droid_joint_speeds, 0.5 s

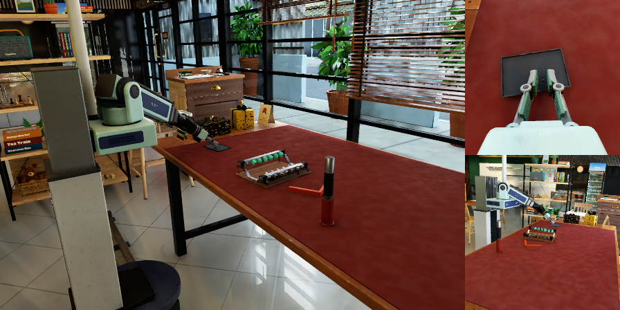R joints -33 62 17 17 -56 -28 -107, 592 248 39, 77 3 -64, 4 -100 0, 17. Torso joints 685. Base. Camera -264 -1492 593, 46 83 -31, 87 -50 -4

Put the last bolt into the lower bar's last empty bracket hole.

[0.00, -0.01, 0.002, 0.002, -0.01, 0.01, 0.02, 0.82, 0.000, 0.000, 0.000, 0.000]
